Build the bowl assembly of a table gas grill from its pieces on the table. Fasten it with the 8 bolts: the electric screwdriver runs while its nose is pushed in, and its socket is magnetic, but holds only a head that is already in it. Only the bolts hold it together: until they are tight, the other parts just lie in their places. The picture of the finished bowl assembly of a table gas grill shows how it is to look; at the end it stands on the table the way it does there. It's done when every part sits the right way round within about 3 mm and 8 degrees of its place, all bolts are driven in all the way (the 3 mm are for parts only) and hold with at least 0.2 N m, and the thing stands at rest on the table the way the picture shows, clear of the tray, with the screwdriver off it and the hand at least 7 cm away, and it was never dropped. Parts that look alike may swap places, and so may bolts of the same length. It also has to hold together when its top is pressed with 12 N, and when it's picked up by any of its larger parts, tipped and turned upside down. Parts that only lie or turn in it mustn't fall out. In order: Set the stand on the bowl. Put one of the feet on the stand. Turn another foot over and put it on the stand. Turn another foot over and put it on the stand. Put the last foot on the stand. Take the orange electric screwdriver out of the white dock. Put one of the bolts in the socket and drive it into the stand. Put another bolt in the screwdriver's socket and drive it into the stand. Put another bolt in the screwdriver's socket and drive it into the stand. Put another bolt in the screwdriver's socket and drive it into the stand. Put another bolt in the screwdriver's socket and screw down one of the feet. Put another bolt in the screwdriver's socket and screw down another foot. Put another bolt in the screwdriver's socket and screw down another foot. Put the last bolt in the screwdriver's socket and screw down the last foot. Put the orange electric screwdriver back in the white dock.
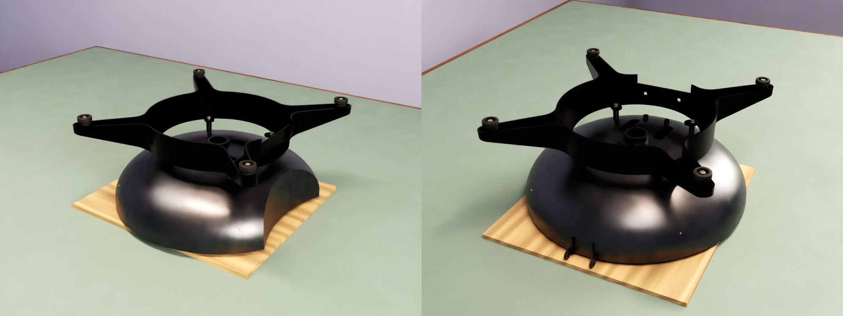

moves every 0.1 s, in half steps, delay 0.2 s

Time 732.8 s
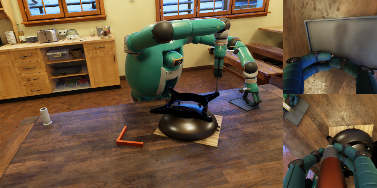C524 R592589498501600499458500409018t500482646i512516646m488518646e521529473 L653652522511599488470514594000t500506627i512495629m488495629e652576601

R499478498501500497500 L494454501496494506500t500499500m500501500
R497462499504502494500 L479442503493482514500i500501500
R493454499511504486500 L467442504490472522500
R486470498519506480500 L456454505487464530500
R482486495524508476500 L449462504488458536500
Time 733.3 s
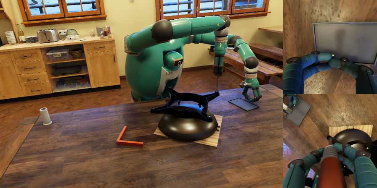C524 R592584498503600501457502410018t500481646i512516646m488518646e519528473 L651644522507599486463515592000t500506628i512495629m488495629e653572604

R482496495527508472500 L450462501489458538500i500501500
R481504498529508471500 L448464502492458539500
R482508499527508472500 L447464505494458540500
R485514500527508472500 L448464506496458544500
R487518501529508473500e429540484 L451466503498460543500m500501500
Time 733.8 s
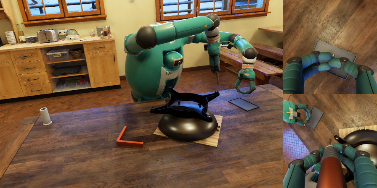C524 R588581498526594521455531416018t500481646i512516646m488518646e501533465 L638632522483595474429507570000t500506628i512495629m488495629e655571612

R490522502530508475500 L451466503500462544500
R493526503529508476500 L449466504501462546500
R500532509527506477500 L447468505504464547500t500498500
R508536516522504481500 L446472503507466548500
R515536517516502486500 L448482497508472541500i500501500
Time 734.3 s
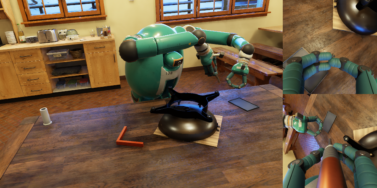C524 R586585499550576541460562432018t500481646i512516646m488518646e483545460 L623622523459583462412474539000t500506628i512495630m488495630e655572620

R519532518 L455496494505480531500i500502499m500502499
R517526514 L466506489503488521500
R511518510 L478512490
R507510506 L488512492t500498499
hold
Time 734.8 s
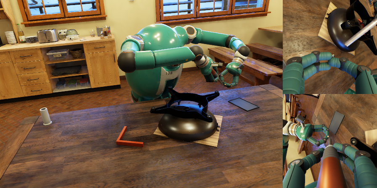C524 R590594503558566548466573441018t500481646i512516646m488518646e482555460 L610618522444569455418445517000t500505629i512495630m488495630e653576623

hold
Li500503499
Lt500497498m500503499
hold
hold
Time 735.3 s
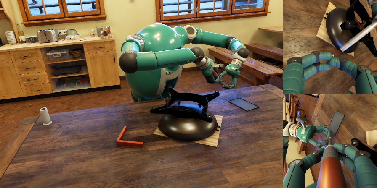C524 R590595504558566548466573441018t500481646i512516646m488518646e483555460 L609619521443569455419444517000t500505629i512496630m488495630e653577622

Li500504498
Lt500496497
hold
Lt500496498m500503499
hold
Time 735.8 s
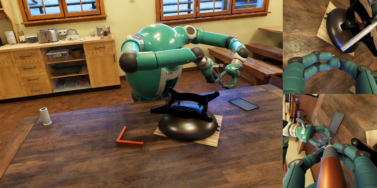C524 R590595504558566548466573441018t500481646i512516646m488518646e483555460 L609619521443569455419444517000t500505629i512496630m488496630e653577622

hold
Lt500497498i500503499m500502499
hold
hold
hold
hold
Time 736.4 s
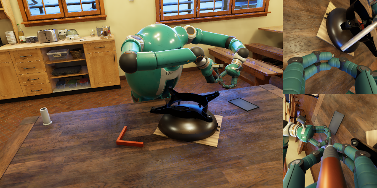C524 R590595504558566548466573441018t500481646i512516646m488518646e483555460 L609619521443569455419444517000t500505629i512496630m488497630e653577622

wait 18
Ri500488496
hold
hold
R503502503
R507506506t500518492m500483493
R508508507i500489495
R508508507498502501500i500489496m500483494
R507506506 L500498500
R504502505
hold
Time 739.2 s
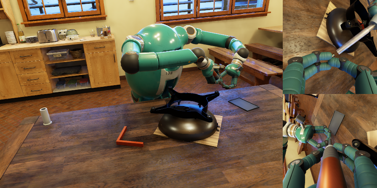C524 R592597505558566547466573440018t500481646i512516646m488518646e485556460 L609619521443569455419444517000t500505629i512496630m488497630e653577622

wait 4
R501500502
hold
R503502503497496499500t500517493
R503502503486482489500
R502502504471466476500
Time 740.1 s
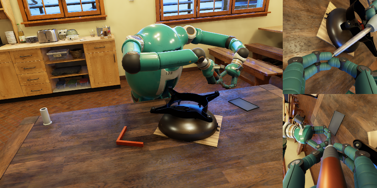C524 R593598506558566547466573440018t500481646i512516646m488518647e486556460 L609619521443569455419444517000t500505629i512496630m488497630e653577622

R500502504454448462500e500512500
R498502505443436453500
R498500505440430451500
R500500504437428450500m500484494 L500498500
R499502503439430449500 L500502500
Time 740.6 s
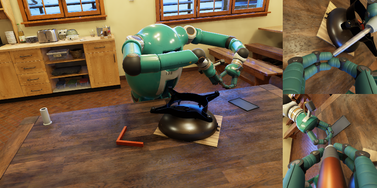C524 R593598507559566547509552415018t500481646i512516646m488518646e486559460 L609619521443569455419444516000t500505629i512496630m488497630e653577622

R499502503441432452500e499516503
R499502503443434453500 Lt500496498i500504498m500503499
R499500503450442459500 Lt500498498i500502498m500502499
R498502501471466476500
R497496499490488492500
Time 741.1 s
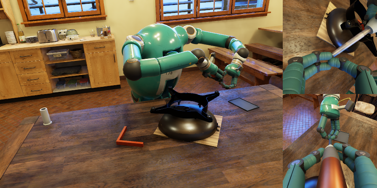C524 R593598507559565548572485432018t500481646i512516646m488518647e486565461 L609619521444569455419444517000t500505629i512496631m488497630e653577622

R497492497 Lt500497499i500503499
R494490496
R494492496 Lt500497499i500502499
R497494497
Lm500501499
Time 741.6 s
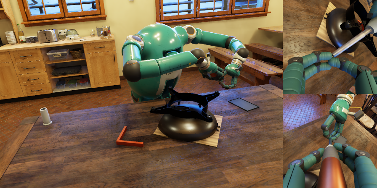C524 R592598507558565548579469446018t500481646i512516646m488518647e486566461 L609619521443569455419444517000t500505629i512496631m488497630e653577622

L503500501
Lm500502499
Lt500497498i500502498
hold
hold
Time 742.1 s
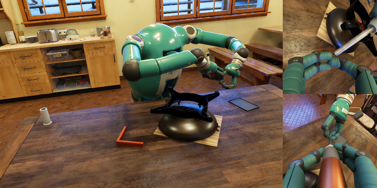C524 R592597507558565548579469446018t500481646i512516646m488518647e485565461 L609619521443569455419444517000t500505629i512496631m488496630e653577622

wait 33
Lt500499499i500501499m500500499
Lt500504500i500496500m500495500
Lt500508500i500492500m500492500
Lt500508500i500492500m500492500
hold
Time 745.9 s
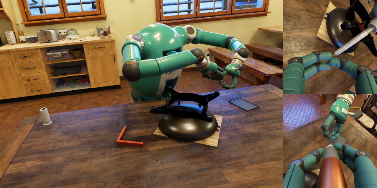C524 R592597507559565548578469446018t500481646i512516646m488518647e485565461 L609619521443569455419444517000t500506629i512496630m488495630e653577622

hold
hold
Lt500502500i500497500m500498500
R499498498
R498496496 Li500498500
R492490493 L508494507
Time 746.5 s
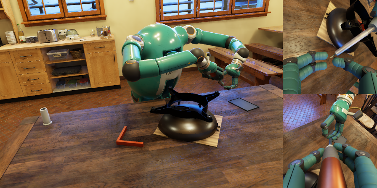C524 R592597507558565548579469446018t500481646i512516646m488518647e485565461 L609619521443569455419444517010t500514629i512487630m488487630e653577622

R484480490 L520486515
R484466494501510513500 L535474528503500497500
R491456500504522529500 L547464535507500492500
R502454510505530540500e543428498 L551458538512500483500
R513460518506538546500 L546458538519500478500
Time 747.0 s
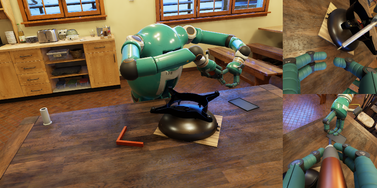C524 R589593505557567547578472444018t500481646i512516646m488518647e483562460 L613616524444570455418445516012t500515629i512486631m488486630e654574625

R519464522504544547500 L544454537521500475500
R522468523501546546500 L545454535521500475500
R523472527500548544500 L543458535523500474500e503446497
R524474529498550543500 L544458537522502472500
R524480529494552540500 L544456537522502472500
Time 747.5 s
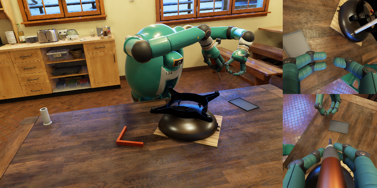C524 R592583509540586532558503419018t500481646i512516646m488518647e500544462 L626605535460585467409460508012t500515629i512486631m488486630e655559629

R527482529491552537500 L545456535522500472500
R527484529489554534500e580442558 L546456534523500474500
R527484529486554533500 L546456534523500474500
R522486528486548526500 L538462531520500476500
R516494521487538519500 L530472528515500480500
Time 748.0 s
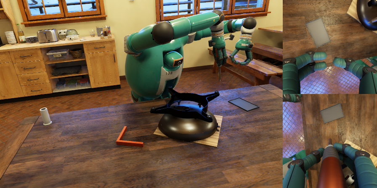C524 R598579516517598513510511401018t500481646i512516646m488518647e522528474 L639593545483598487401483503013t500515629i512486631m488486630e655548626

R511494515491528513500 L522478519511500486500
R507494510493518508500 L514484511507500492500
R504496505495510504500 L507492506505500496500
hold
hold
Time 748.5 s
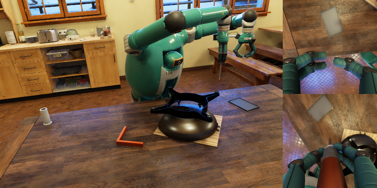C524 R602577521502600499477500403018t500481646i512516646m488518647e535521487 L647586552499600499400499502013t500515629i512485631m488486630e655544625

hold
hold
hold
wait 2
B498500497
B493499488
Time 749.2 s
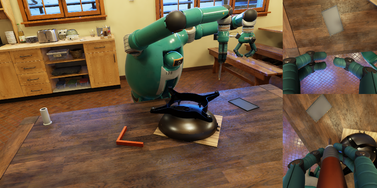C524 R602576521501600499475499403018t500481646i512516646m488518647e536521487 L647585552500600500400500502013t500515629i512485631m488486630e655544624

L498500501 B486499474
B478498459
B470498447
B464498437
R497498503 B461498431
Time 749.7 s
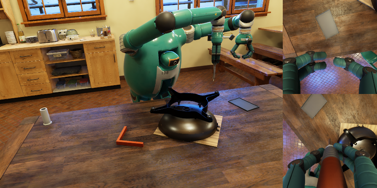C524 R591577519501600499466499406018t500481646i512516646m488518647e525521490 L639586545499600501401499511013t500515629i512485631m488486630e653544619

B460498428
B460498428
B462498431
B465498437
B470498446
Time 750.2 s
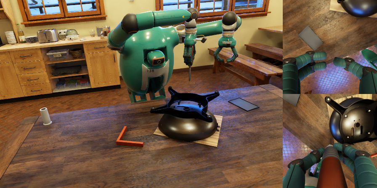C524 R557577520501600499443499418018t500481646i512516646m488518647e486521509 L610586533500600501407499536013t500515629i512485631m488486630e643544600

B477498457
B485499471
B493499486
hold
hold
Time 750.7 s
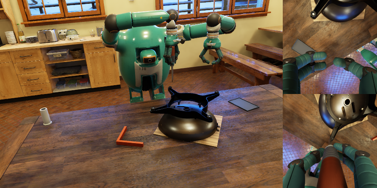C524 R536576525500600498430499428018t500481646i512516646m488518647e462521528 L590585529500600501414500551013t500515629i512486631m488486630e634544588

hold
hold
hold
hold
hold
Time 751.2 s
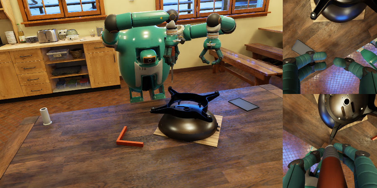C524 R536577525500600498430499428018t500481646i512516646m488518647e462521528 L591586529500600501414500551013t500515629i512486631m488486630e633544588

hold
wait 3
R498502501
R490512502
R484520503
R484520503
